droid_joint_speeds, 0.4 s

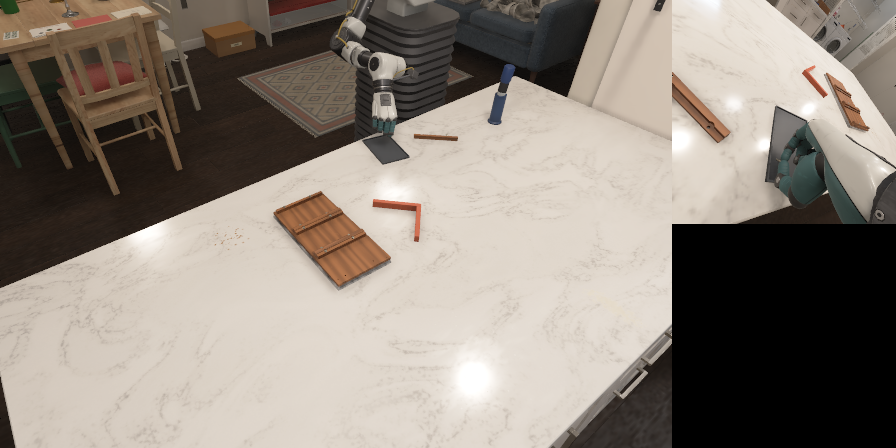R joints 14 43 90 23 -68 33, 496 -531 18, -1 -2 -100, 86 -50 0, 0, tips 18 39 106, 19 52 108, 6 43 70, -10 41 62, -22 40 56. Torso joints 276. Base. Camera 1497 -1433 832, -61 42 -67, 58 82 -1

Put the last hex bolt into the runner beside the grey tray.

[0.06, -0.13, 0.09, 0.01, 0.06, -0.67, 1.00, 0.000, 0.000, 0.000, 0.000, 0.000, 0.000, 0.000, 0.000, 0.000, 0.000, 0.002, 0.003, 0.000, 0.000, 0.000, 0.000, 0.000, 0.000, 0.000]
